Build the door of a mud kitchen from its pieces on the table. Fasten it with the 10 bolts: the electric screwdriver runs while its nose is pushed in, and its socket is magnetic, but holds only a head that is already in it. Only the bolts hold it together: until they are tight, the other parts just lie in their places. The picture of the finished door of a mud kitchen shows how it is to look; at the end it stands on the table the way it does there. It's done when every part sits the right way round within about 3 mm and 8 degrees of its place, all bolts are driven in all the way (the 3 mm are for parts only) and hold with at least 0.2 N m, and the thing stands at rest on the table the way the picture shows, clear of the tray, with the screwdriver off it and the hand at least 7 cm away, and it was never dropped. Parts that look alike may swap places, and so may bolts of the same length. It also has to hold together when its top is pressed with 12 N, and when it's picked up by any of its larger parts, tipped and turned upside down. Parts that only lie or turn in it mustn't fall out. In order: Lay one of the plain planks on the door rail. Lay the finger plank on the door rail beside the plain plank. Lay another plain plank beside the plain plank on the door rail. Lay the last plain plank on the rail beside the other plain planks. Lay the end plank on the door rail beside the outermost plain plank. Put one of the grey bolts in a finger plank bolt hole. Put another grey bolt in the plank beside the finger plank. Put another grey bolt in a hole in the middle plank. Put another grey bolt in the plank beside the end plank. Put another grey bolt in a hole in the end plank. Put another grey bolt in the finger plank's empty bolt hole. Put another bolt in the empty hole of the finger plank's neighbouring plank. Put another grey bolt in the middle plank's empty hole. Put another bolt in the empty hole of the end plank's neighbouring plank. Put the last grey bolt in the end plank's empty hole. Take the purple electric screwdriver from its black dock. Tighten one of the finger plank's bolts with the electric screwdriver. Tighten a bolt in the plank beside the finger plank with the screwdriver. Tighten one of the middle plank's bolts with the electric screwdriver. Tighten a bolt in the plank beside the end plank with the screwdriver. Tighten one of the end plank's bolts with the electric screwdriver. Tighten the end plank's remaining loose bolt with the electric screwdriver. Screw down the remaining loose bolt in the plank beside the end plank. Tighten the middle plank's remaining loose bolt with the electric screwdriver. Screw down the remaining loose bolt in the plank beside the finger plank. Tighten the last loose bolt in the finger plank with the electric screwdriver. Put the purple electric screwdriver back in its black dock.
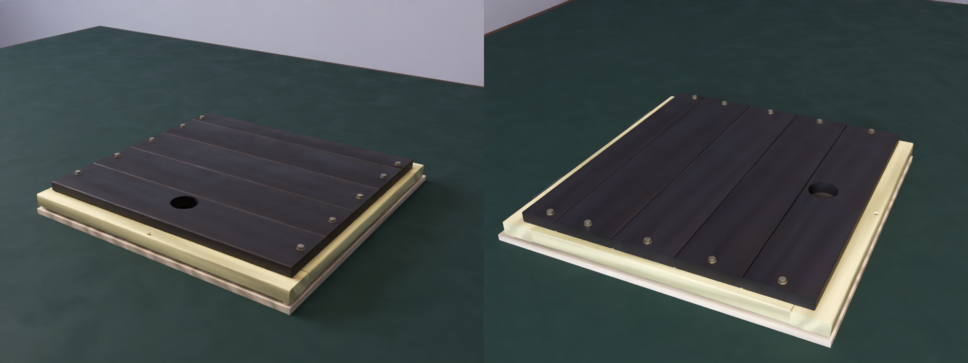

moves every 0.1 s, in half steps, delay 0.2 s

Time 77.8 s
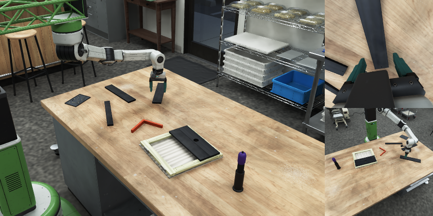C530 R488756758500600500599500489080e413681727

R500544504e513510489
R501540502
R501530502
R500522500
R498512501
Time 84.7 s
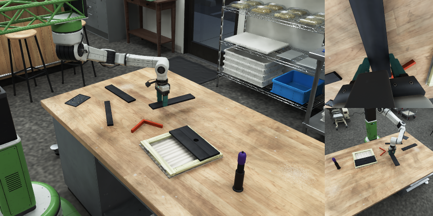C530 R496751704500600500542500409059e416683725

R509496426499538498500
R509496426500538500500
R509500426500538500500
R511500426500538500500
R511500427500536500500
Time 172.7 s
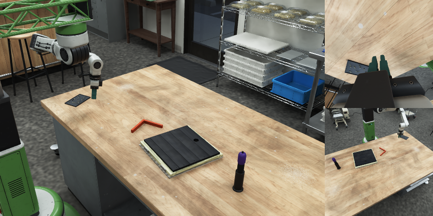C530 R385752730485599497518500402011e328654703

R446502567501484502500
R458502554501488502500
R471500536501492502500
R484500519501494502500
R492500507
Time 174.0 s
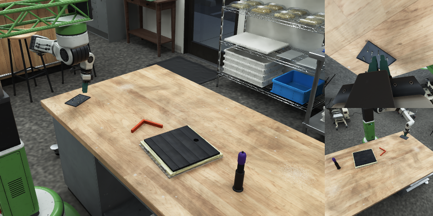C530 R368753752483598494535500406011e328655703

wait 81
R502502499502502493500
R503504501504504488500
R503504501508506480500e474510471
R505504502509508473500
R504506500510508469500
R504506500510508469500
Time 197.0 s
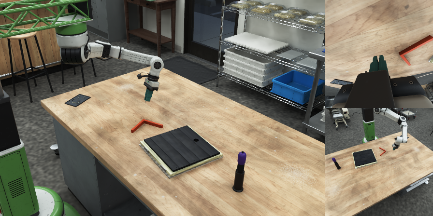C530 R476749709471593478555498417006e414672723

R582496423493464511500
R580496421495464508500e567516462
R574498423495462504500
R572498424498462501500
R570500425500462500500e536512472
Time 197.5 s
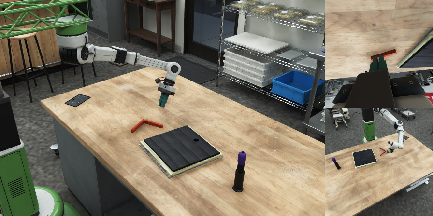C530 R496748692470588464577500436006e432676715

R568502424500462500500
R567502422499460498500
R564502421499460498500
R561502418499460498500e526510473
R559502416501462497500
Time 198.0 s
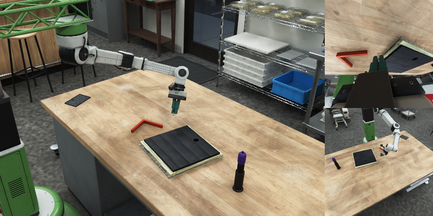C530 R515749669485588455595500470006e444681705

R558500414501462497500
R557500413500460500500
R557498413500460500500e532506467
R556498411499462498500
R555498411499462498500
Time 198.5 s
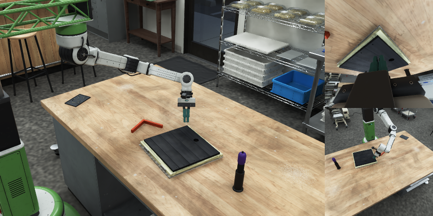C530 R531749646502588453600501506006e452683696

R553500408499460498500e538498458
R552502406501460497500
R552500406502462499500
R553498408500462500500
R550498411499462498500e545484438
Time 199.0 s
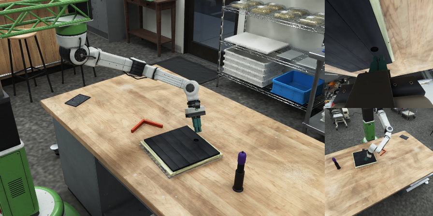C530 R544749624517588456593500537006e460683687

R546504412501464497500
R539512426501470497500
R530520444500476500500
R519524470500484500500
R506524487
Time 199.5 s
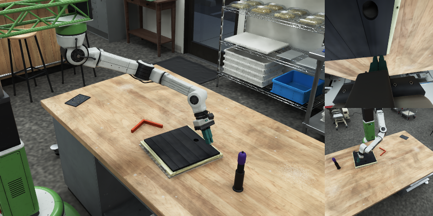C530 R557752601530588464576500565006e472681666

R500516500
hold
R500500500
hold
hold
hold
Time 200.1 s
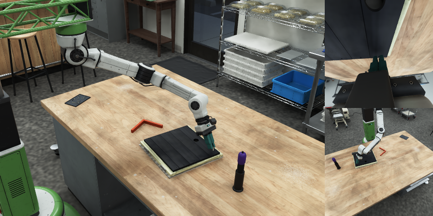C530 R557755599532588465574500567006e472682663

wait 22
R500500500
R503502497
R504504494
R505506492
R504506492
R502506495
R502506499
R502506499
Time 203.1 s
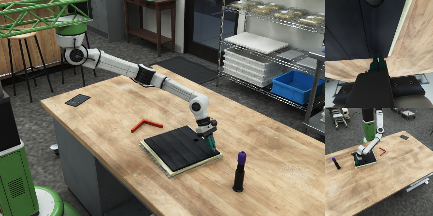C530 R558757598532588465574500567006e473683661

R499506498
R497506499
R498504501
hold
R500500500
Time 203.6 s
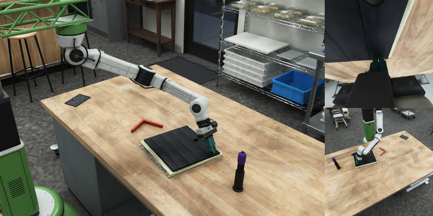C530 R559758597532588465574500567006e473684660

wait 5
R500500500500500500514
R500500500500500500505
hold
hold
hold
hold
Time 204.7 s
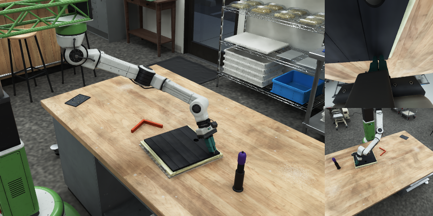C530 R559759597532588465574500567016e473684659

hold
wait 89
R498496501
R497478503
R492458514e504474533
R478458544503496503500
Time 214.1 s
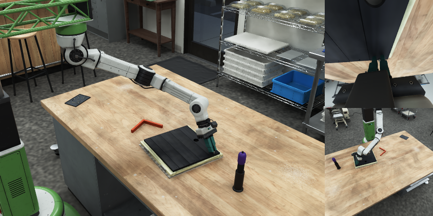C530 R558757598532588465574500567011e472683661

R463472580507494506500
R451486599507494508500
R447492603507494508500e459488592
R445496604507494508500
R447498603507492508500e453488579
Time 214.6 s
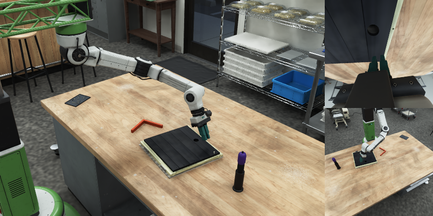C530 R550750614530591470571500570011e468679676

R446498601505492509500
R446500601506494511500e450486566
R445498599508494510500
R446496595508494510500
R443496594507494508500e446484554
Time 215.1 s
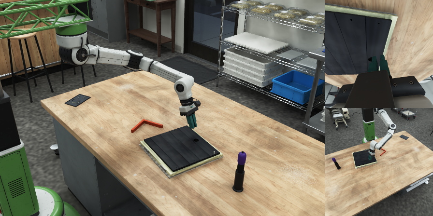C530 R536750641525594478567500574011e455676697

R443496594507492508500
R439496593508492510500
R432500592506494511500e438482546
R429500590506494511500
R428500589506492511500
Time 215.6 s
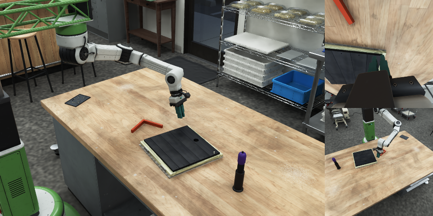C530 R520749666519597485562500579011e440672711

R425502585508492510500e432482536
R423504586508492510500
R420502583506492511500e432478530
R418500577506492511500
R415496574506492511500
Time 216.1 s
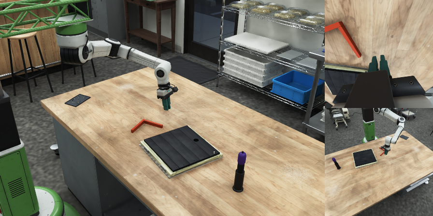C530 R498750692510599493555500583011e418666723

R413496571506492511500e429476520
R410498568506492511500
R409500564506494511500e430476513
R405502559506494511500
R403498560506492511500e428476508
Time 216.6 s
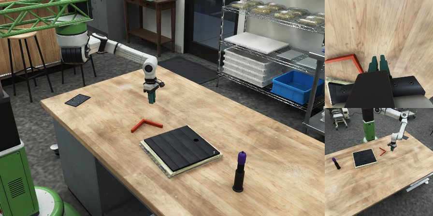C530 R477749709503600498550500587011e403662728

R401498556504492511500
R402496551504492511500
R398496547504492511500e417494490
R395498545506492511500e415502485
R396502541506492511500e413516477
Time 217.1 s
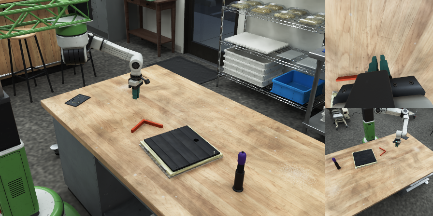C530 R451749723493600503544500590011e383656729

R397506538504492511500
R396506536504492511500
R394506535504494511500e422510469
R392508532504494511500
R390508526504492511500
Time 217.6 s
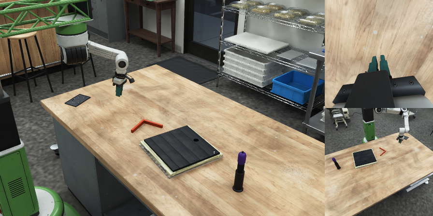C530 R421750735483598507537500593011e356658722

R389506524504492511500
R391508521503494509500
R390510520503494509500e445482467
R387510518503492509500
R387510518504492511500
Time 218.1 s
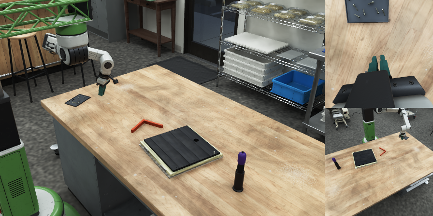C530 R391753741473596509531500595011e339656712

R390510520502494512500e458484469
R392508521502494510500
R397508521503494509500
R414508515503494507500e475492477
R432504512502496506500
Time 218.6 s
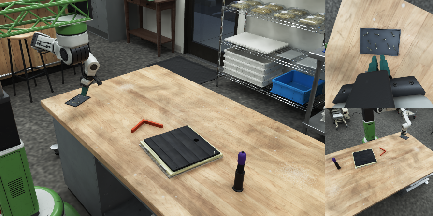C530 R365755746465593509525500597011e330653705

R453502507501496504500
R469500503501498504500
R485500501
hold
hold
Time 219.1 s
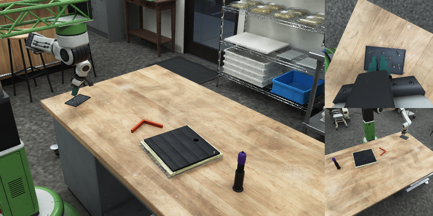C530 R351756748461591509522500597011e325652701

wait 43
R502502499501500504500
R506506498502500512500
R509510497504500522500
R512514498507500530500
R514516497508500533500e550540537
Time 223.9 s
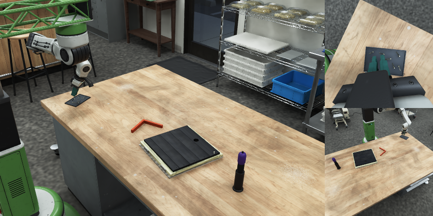C530 R351757748457590510522500597011e326652702

R516514496509500535500e548556527
R515512494509500535500e546560521
R514510497508500533500
R512512498506500528500
R510508498505500524500
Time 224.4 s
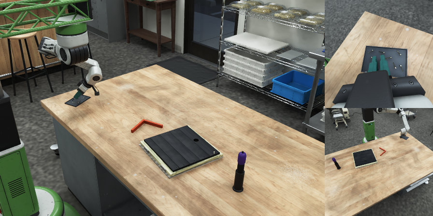C530 R355761747431571516522499597011e341665712

R507510497504500518500
R506512498502500510500
R501512497502500506500
R499512498
R501510497500500500500
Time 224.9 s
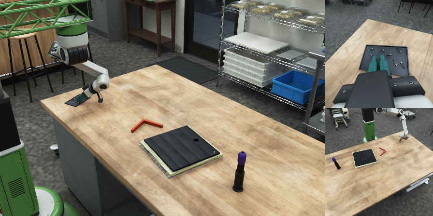C530 R357764747421558518522500597011e349671715

hold
hold
R500502500500500500489
hold
hold
hold
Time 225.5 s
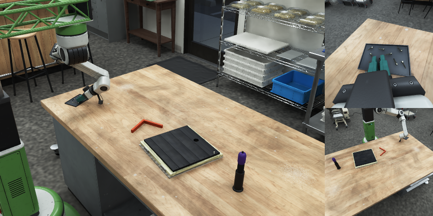C530 R357766747420557519522499598011e350672715

hold
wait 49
R502500499
R502482499499500498500
R506458498499500496500
R529446487496504489500
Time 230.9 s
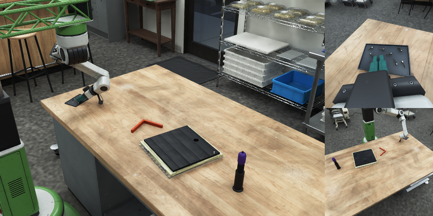C530 R357764747420557519522499598006e350672715

R562450473492506479500
R588466461490508472500e489478500
R601482456488510468500
R608490451487510464500
R609490449486510463500e501508497
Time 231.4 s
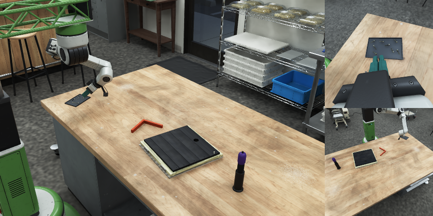C530 R374754739434573519528501596006e345665715

R610490451489510464500
R612492452487510464500
R612494450484510463500e513526500
R610492451484510463500
R607492450485510465500
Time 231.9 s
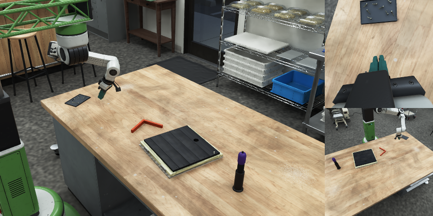C530 R401752727460591514537502593006e347668714

R604492446485510465500e518534496
R602494443485510465500
R601494439482510464500e518540491
R599498438480510465500
R598498436481510466500
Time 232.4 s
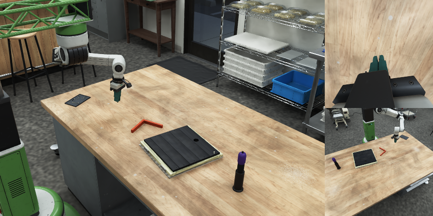C530 R429750713491600503546502589006e351677714

R600498431482510468500e534550487
R602498430482512468500
R599498429483512470500e545548488
R594498427484510474500
R592498427488510479500
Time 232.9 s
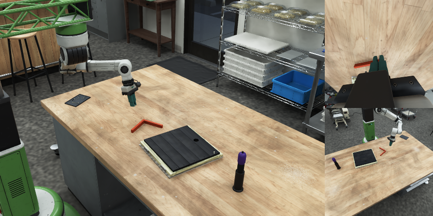C530 R455749695520597485555502583006e360690711

R592500425489512483500e567538492
R587500423491512486500
R582500423493510488500e576528493
R581500419495510491500
R581500419498512494500
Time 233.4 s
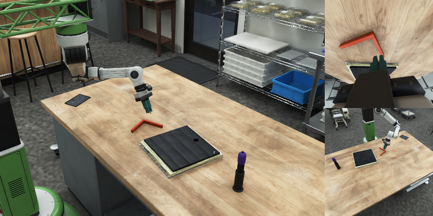C530 R479749676533590472564501577006e377700708

R578500416499512498500e603512490
R576500416499510498500
R573500415499510498500e602502481
R572500413500512500500
R570498414502512499500
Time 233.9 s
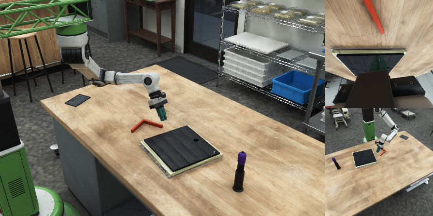C530 R500749653532588466571501570006e402705705

R569498415502510499500e598492466
R567498415501510497500
R566500414499510498500e593484457
R565502410499512498500
R565502410499512498500
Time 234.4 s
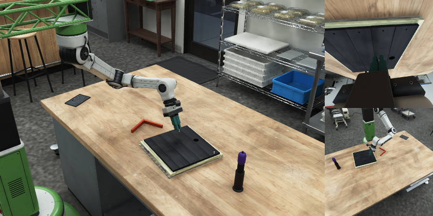C530 R518749630529589464578500562006e429704697

R566502407499510498500e587478436
R566502407502510499500
R563502411502510499500
R560502416499510498500e568472424
R550510433499508498500
